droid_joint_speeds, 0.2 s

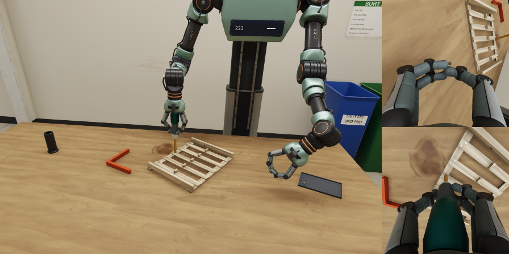R joints -12 21 110 20 -96 -85, 360 -328 131, 2 -2 -100, -4 100 -2, 21, tips 0 -20 145, 12 20 146, -12 16 146. L joints 27 -2 43 43 -75 37, 525 64 69, -1 -68 -74, -64 -56 52, 0, tips 0 5 128, 12 -4 130, -12 -4 130. Torso joints 864. Base. Camera 1306 -138 605, -90 -11 -43, -13 99 1

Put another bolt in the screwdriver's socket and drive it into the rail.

[0.00, 0.00, 0.00, 0.00, 0.00, 0.00, 0.95, 0.000, 0.000, 0.000, 0.000, -0.005, -0.005, 0.000, 0.000, 0.000, 0.01, -0.04, -0.06, 0.14, 0.06, -0.10, 1.00, 0.000, 0.000, 0.000, 0.000, 0.000, 0.000, 0.000, 0.000, 0.000, 0.000, 0.000, 0.000, 0.00]
